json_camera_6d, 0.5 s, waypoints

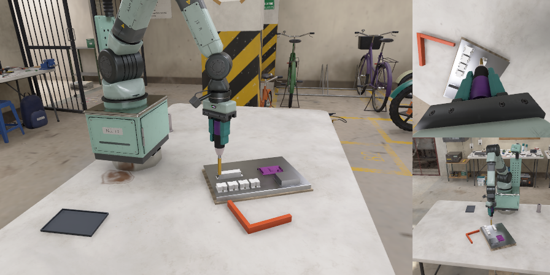R 41 3 898, 2 93 37, -73 -24 64, 33. Camera 1271, -2 -93 -37
{"arm": {"position": [0.041, 0.003, 0.898], "rotation": [-0.679, 0.279, -0.679, -0.734, -0.237, 0.636], "gripper": 0.033}}

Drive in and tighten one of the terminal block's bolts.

{"arm": {"position": [0.038, -0.004, 0.913], "rotation": [-0.682, 0.279, -0.676, -0.731, -0.240, 0.638], "gripper": 0.000}}
